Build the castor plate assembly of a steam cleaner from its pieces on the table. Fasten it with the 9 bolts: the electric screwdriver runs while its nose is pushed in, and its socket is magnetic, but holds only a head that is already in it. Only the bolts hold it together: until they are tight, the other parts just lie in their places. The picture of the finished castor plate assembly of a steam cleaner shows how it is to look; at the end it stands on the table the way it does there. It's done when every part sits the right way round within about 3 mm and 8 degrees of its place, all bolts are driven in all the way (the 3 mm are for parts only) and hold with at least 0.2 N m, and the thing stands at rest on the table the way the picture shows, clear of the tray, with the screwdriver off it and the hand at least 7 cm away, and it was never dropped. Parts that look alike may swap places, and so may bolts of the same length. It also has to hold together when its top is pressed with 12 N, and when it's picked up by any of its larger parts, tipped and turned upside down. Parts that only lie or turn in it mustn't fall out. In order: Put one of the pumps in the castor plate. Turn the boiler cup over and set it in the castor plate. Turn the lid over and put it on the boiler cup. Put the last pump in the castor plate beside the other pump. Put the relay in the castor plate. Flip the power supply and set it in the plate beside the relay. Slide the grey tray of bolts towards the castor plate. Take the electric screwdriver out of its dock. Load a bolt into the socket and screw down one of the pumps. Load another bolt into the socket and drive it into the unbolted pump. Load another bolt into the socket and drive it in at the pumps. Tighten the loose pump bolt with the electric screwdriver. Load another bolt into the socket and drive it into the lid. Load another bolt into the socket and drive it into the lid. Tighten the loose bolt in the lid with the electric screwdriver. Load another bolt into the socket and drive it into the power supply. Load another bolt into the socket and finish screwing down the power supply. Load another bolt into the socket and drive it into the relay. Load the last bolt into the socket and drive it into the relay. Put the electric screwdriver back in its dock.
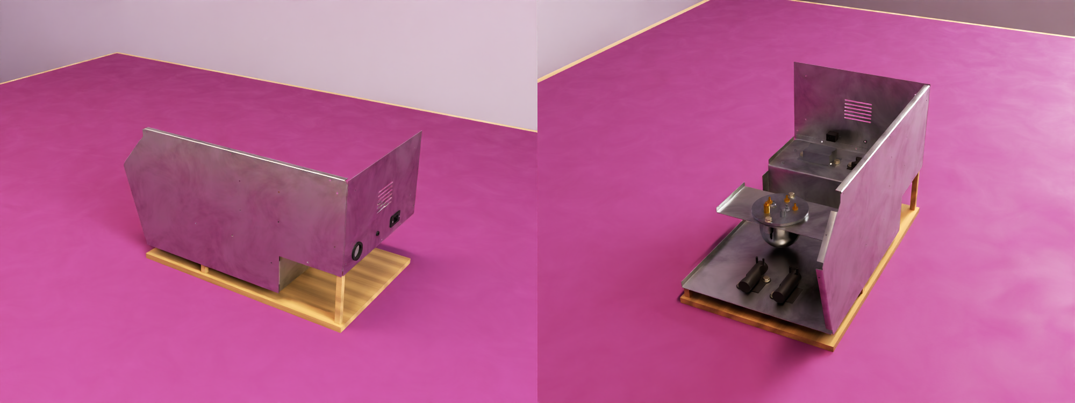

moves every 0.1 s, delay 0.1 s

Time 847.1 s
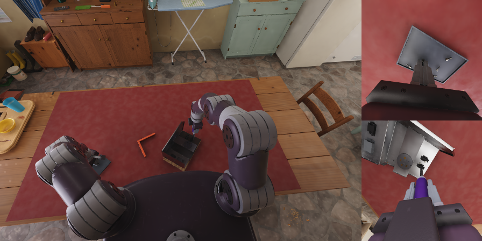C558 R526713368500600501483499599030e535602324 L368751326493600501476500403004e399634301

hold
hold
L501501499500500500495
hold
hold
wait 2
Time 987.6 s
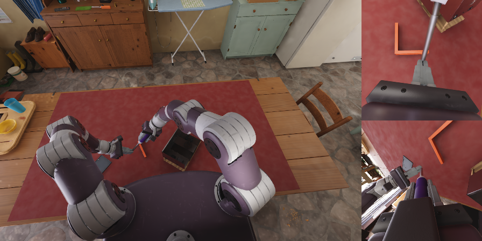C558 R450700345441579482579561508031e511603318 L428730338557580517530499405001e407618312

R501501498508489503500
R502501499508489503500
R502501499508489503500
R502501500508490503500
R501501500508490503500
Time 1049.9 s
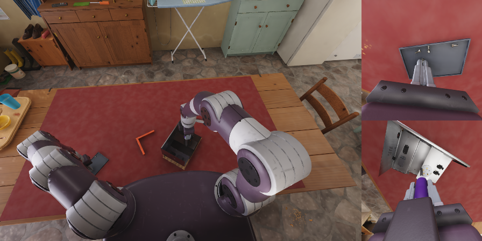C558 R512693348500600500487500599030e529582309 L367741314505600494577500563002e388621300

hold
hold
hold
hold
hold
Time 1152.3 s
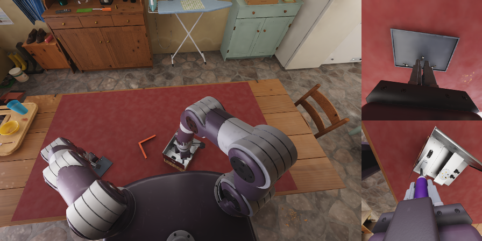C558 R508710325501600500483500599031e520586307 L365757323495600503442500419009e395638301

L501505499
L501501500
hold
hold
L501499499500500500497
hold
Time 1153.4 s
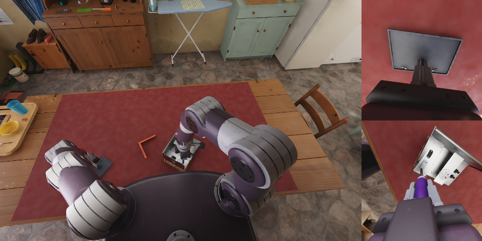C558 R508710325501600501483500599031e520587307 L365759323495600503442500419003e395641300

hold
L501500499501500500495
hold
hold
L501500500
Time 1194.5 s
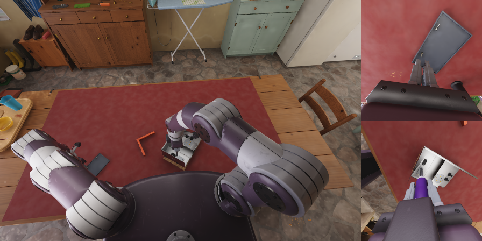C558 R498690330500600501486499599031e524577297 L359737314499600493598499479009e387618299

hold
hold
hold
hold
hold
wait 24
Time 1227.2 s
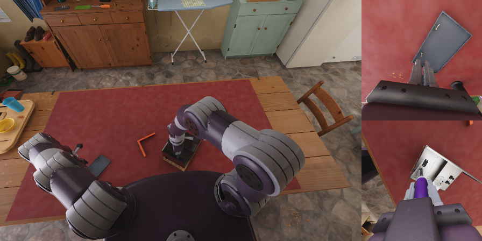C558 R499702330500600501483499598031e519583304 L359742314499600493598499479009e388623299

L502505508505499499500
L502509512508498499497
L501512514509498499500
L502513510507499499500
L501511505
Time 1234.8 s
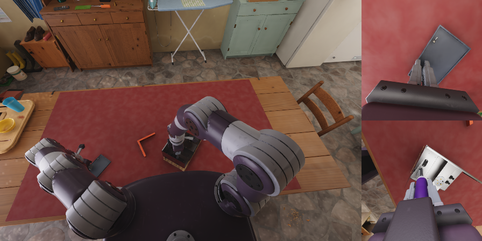C558 R499702330500600501483499598031e519583304 L361749320502600506598500481010e388630297

L501494500500505501500
L502493501500510501500
L503492502500518501500
L504492504501526501500
L504493505501533502500
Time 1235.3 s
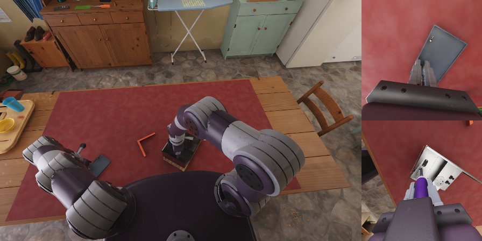C558 R499702330500600501483499598031e519583304 L361746320501600506593501463010e388626299

L505496505500536502500
L504496505500538502500
L504497506501539502500
L504497506501540502500
L505497506501540502500
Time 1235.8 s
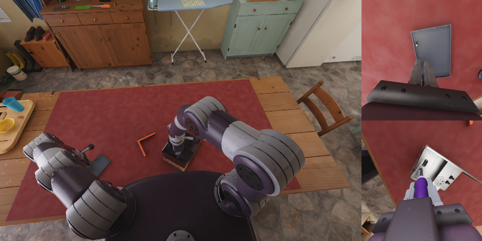C558 R499702330500600501483499598031e519583304 L363744324502600506549504413010e390626301

L505496506501539502500
L505496507501539502500
L505496506501539502500
L505496505501539502500
L505496505501539502500
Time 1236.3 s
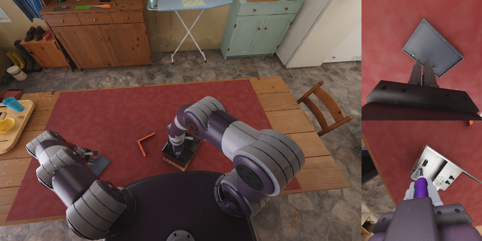C558 R499702330500600501483499598031e519583304 L365743327503600506480507402010e391625303

L505496506501540502500
L504496506501539502500
L504496505501539502500
L505497505501539502500
L506497506502539502500
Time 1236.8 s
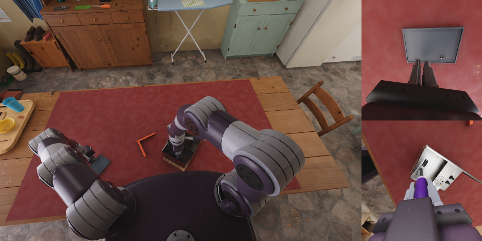C558 R499702330500600501483499598031e519583304 L367742330504600506421506439010e393624305

L506497507502540502500
L505496507502540502500
L505496506501539502500
L505496506501539502500
L505497506502539502500
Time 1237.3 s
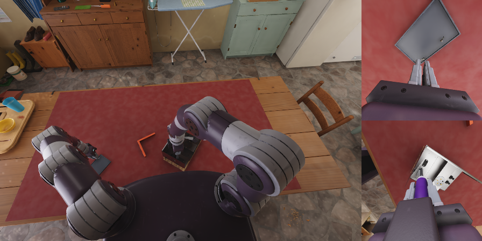C558 R499702330500600501483499598031e519583304 L369741334505600506400504506010e395624307

L504498505502538502500
L503499504501534502500
L503500504501528501500
L503501503501520501500
L502502501501512501500
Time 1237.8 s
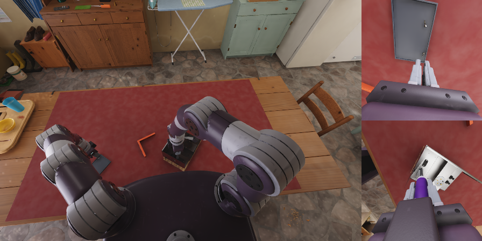C558 R499702330500600501483499598031e519583304 L370741337506600505421501562010e396625308

L502501500
L501500500500502500500
hold
L501499499
hold
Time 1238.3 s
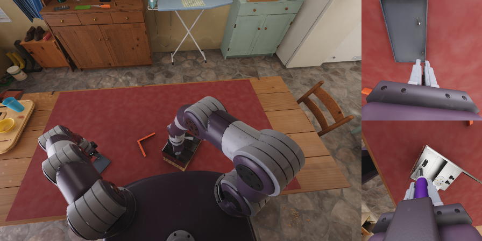C558 R499702330500600501483499598031e519583304 L371742337505600505427501568010e396626308

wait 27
L500500498500499501504
L498502496499499502500
L495504492497499503500
L492507488494498505497
L491509487494498506500
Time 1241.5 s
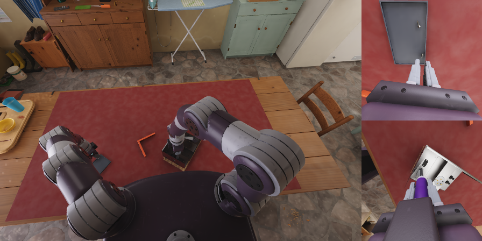C558 R499702330500600501483499598031e519583304 L369743335502600502425500567014e396629308

L491511489495498505500
L493510493496498504500
L498510495
L501507497
L501504498
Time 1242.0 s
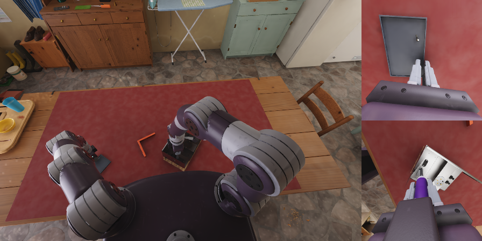C558 R499702330500600501483499598031e519583304 L366749331496600494423501564011e398636306

L500501499
hold
hold
hold
L501501499500500500497
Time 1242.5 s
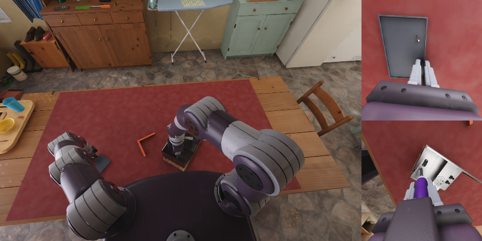C558 R499702330500600501483499598031e519583304 L365750331496600495424500565010e397636306

hold
hold
hold
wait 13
L502500498
L502499497
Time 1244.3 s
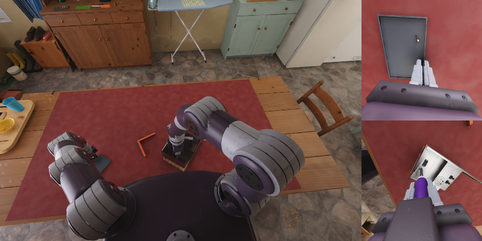C558 R499702330500600501483499598031e519583304 L365750331496600495424500564006e398636306

L503498496
L504498495
L504498494
L504498493
L504498493
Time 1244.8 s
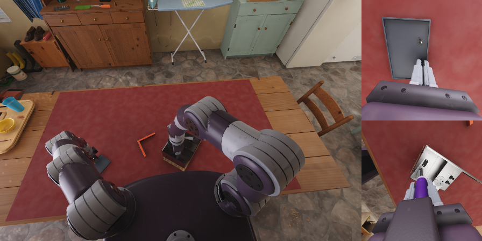C558 R499702330500600501483499598031e519583304 L366749329496600495424500564006e397633306

L504499494
L502500496
L501500497
L501499500
hold
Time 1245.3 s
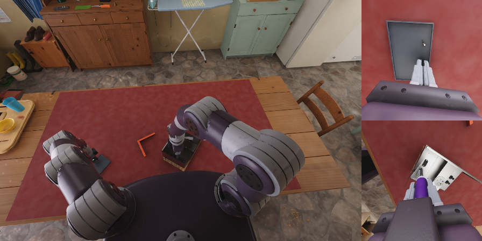C558 R499702330500600501483499598031e519583304 L367749328496600495424500565005e397632306

hold
hold
hold
hold
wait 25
L501499499500500500505
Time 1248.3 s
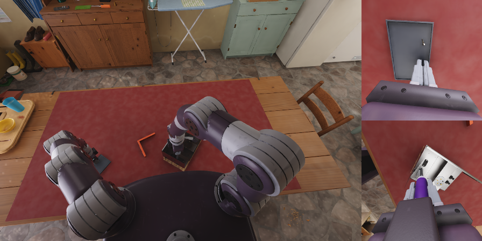C558 R499702330500600501483499598031e519583304 L367749328496600495424501565005e397632306

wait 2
L500498499
hold
L501497499
hold
L502497500
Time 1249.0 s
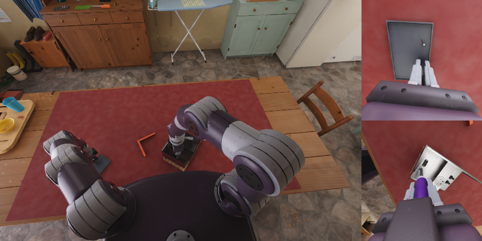C558 R499702330500600501483499598031e519583304 L367749328496600495424501564010e397632306

hold
L501496500
L501495499500499500500
L500493498501495501500
L500492498501489501500
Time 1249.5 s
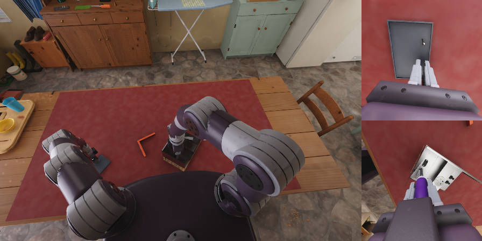C558 R499702330500600501483499598031e519583304 L367748328496600495423501564010e396630306

L500492497501481501500
L499493495501474501500
L499494494501468501500
L498496494501464502500
L498497494501462502500
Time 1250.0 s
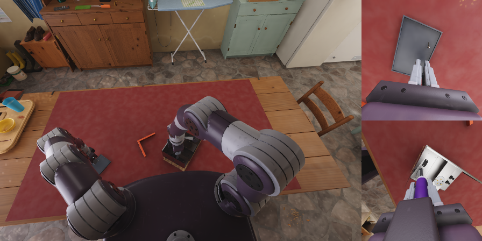C558 R499702330500600501483499598031e519583304 L366744326496600495403498525010e395627306

L498497493501461502500
L498496494501461502500
L498497494501462502500
L497497493502462502500
L497497493502461502500
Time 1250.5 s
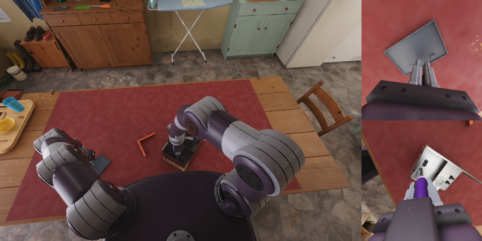C558 R499702330500600501483499598031e519583304 L365744323496600494410494457010e394626304

L498496493501461502500
L499497494501461502500
L498497494501462502500
L497496494501462502500
L497496493501461502500
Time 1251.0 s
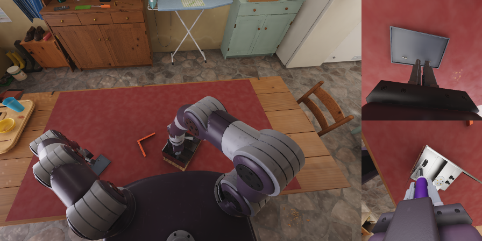C558 R499702330500600501483499598031e519583304 L363743320497600494459493409010e393625302

L498496493501461502500
L499496494501461502500
L498496495501462503500
L498496494501461503500
L498496493501461502500
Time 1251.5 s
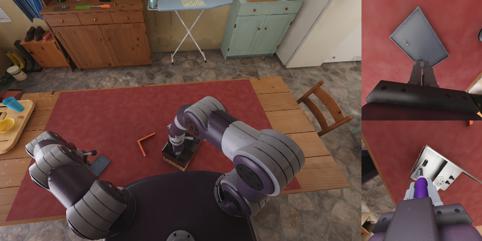C558 R499702330500600501483499598031e519583304 L362741318497600493528494404010e392623300

L498496492501462502500
L497496493500462502500
L498497493500462502500
L498498494501463502500
L499500494501467502500
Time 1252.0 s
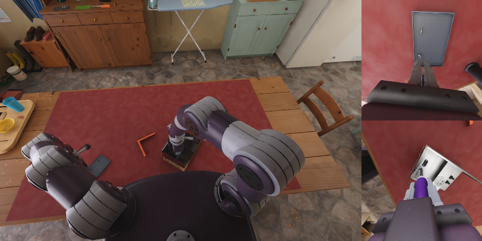C558 R499702330500600501483499598031e519583304 L360740314499600492583497445010e390623298

L499501495500473502500
L500502496500481502500
L500502497500489501500
L501501498500495501500
hold
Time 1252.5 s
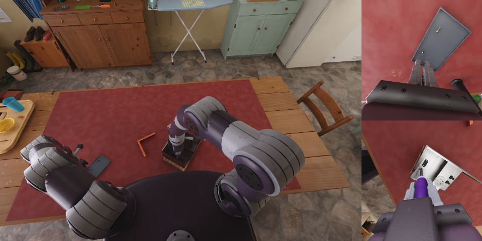C558 R499702330500600501483499598031e519583304 L359741312499600492598499479010e390624297

L501499500500500500500
hold
hold
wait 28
L501500500500501500503
L500503501500502500503
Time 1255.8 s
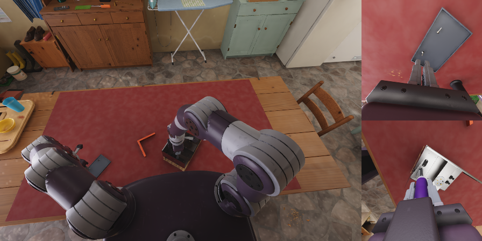C558 R499702330500600501483499598031e519583304 L359742313499600492598499479010e390625297

L500508502501504500496
L500514502501506500500
L500515502500506500500
L500513501500504501500
L501510500
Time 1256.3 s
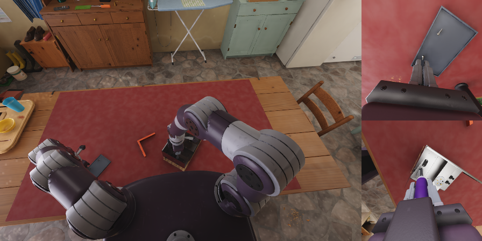C558 R499702330500600501483499598031e519583304 L359748314499600492596499471008e392633297

L501506499
hold
hold
L501499499501500500503
L501499499500500500503
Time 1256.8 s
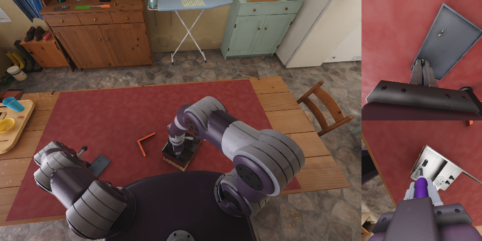C558 R499702330500600501483499598031e519583304 L359750314498600492596500471010e392635296

L501499500500500500496
hold
L501499499
hold
L501500499
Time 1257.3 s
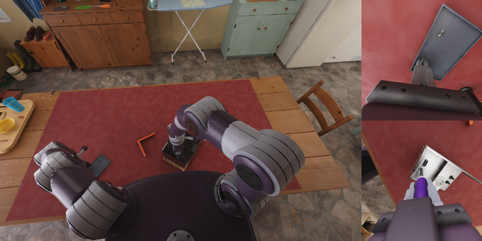C558 R499702330500600501483499598031e519583304 L359751314498600493596499471003e392635296

L501500499
hold
hold
L501500499500500500495
hold
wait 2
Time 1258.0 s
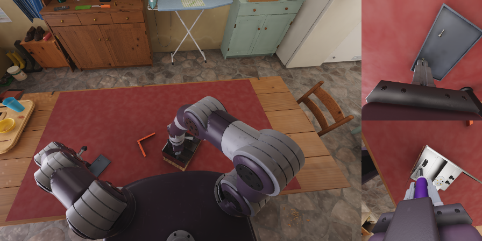C558 R499702330500600501483499598031e519583304 L359751314498600493596500471001e392635296

hold
hold
hold
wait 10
R501498499
R501496499 L502497499500501500500
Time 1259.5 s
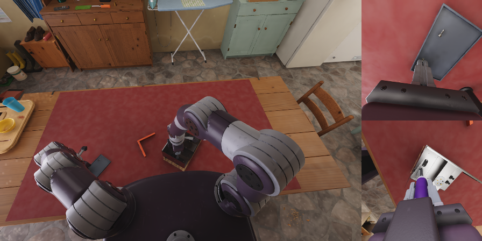C558 R499702330500600501483499598031e519583304 L359751314498600493596500471002e392635296

R500493499 L504492500501502499500
R500486498 L508485503503506497500
R501480498 L515479505504511493500
R501472499 L523475507507517488500
R501464500 L529474510510522484500
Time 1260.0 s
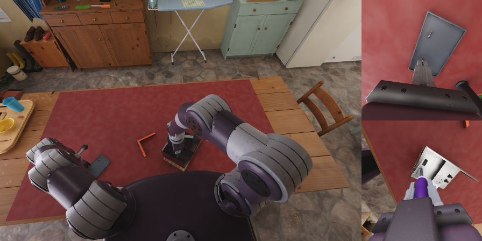C558 R499694329499600501483499598031e521577301 L364743316506600498590494456002e390626297

R500456500 L536475513511525483500
R499452500e510468487 L540477516512525483500
R498455501499504501500e506468493 L544481517512522485500
R496461502498508502500e503471499 L546485516512519487500
R492473504496513503500 L550489516511515490500e508491512
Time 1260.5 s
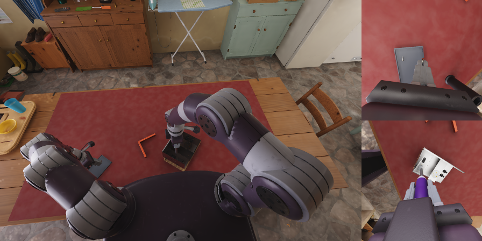C558 R497677330498600500488500599031e525567296 L385739324534594509561485423002e392624299

R487483506495518505500 L552489518510513491500
R484492506494522506500 L553491518509511492500
R482496507494525507500 L550492518509511493500
R480498506494526508500 L550493517510511493500
R479498507494526508500 L550493517510510492500
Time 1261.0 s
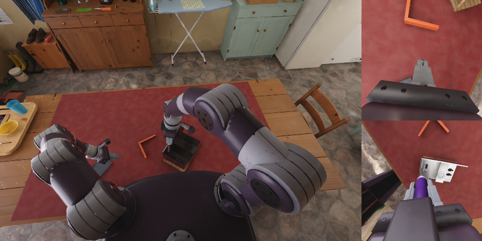C558 R488675334486599492527512596031e524568300 L410736333548587515542492410002e400621307

R480498507494526507500 L545493515509509493500
R480498507493527507500 L537494511507508495500
R480498508492527507500 L528495507505506496500
R480498508491526507500 L519496505504503497500
R480497507490525506500 L510498502
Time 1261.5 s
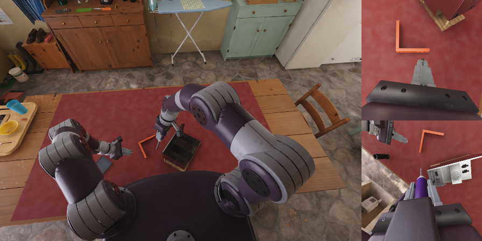C558 R477675338470595489565529571031e522571304 L427734339557581517530499405002e407622312

R480497507488524506500
R480497508487524506500
R480497509486524505500
R480498510486524505500
R480499509485524505500 L501498500500501500500
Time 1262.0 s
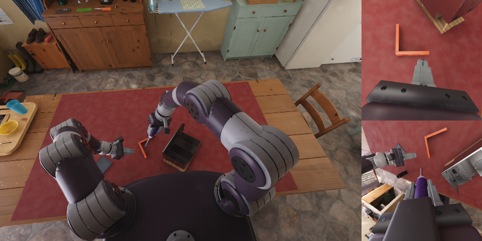C558 R466674343456588483583547528031e519575311 L428734339557580518530500405002e407622312

R480499508486524505500
R481499507486523505500
R484506506488520505500
R487515506491515504500
R491528504494510502500
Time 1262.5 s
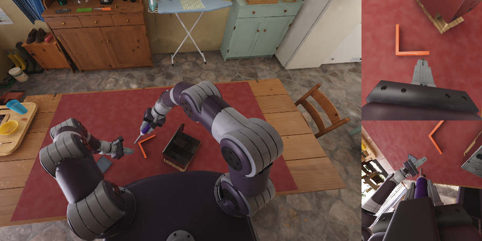C558 R456678347443580482582555486031e516583316 L428734339557580518530500404002e407622312

R495538503497506501500
R499540501499503501500
R502536499
R502527498e496521507
R502518497
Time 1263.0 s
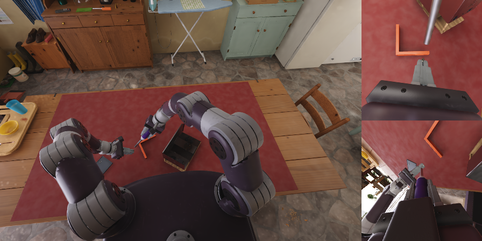C558 R455696348441579482580556479031e513598321 L428734339557580518530500404002e407622312

R502508498
R502502498
hold
hold
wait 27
R500501498
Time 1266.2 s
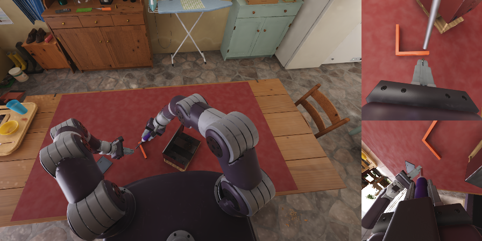C558 R455699347441579483581556479031e513599321 L428734339557580518529500404002e407622312

R498503497
R495506496
R494507495
R495507496
R497504497
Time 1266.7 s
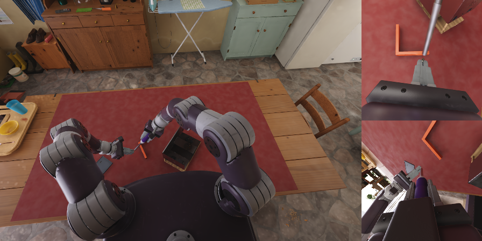C558 R452702346441579483581555479031e511603321 L428734339557580518530500404002e407622312

R499501498
hold
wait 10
R501499499
R501500499
R500500498
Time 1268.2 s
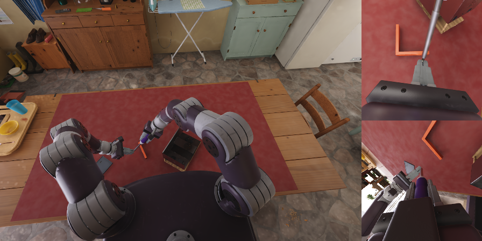C558 R451703346441579483581556479031e510604321 L428734339557580518530500404002e407622312

R500500498
R500501498
R499501499
R499500499501499501500
R499500499504496502500
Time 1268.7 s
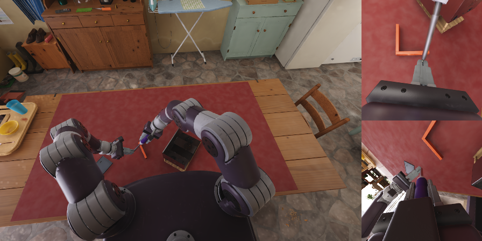C558 R451704346441579483581556480031e510604321 L428734339557580518530500404002e407622312

R500499499506492502500
R500499499508490502500
R499499499508490503500
R499499499508490503500
R499500498508489503500
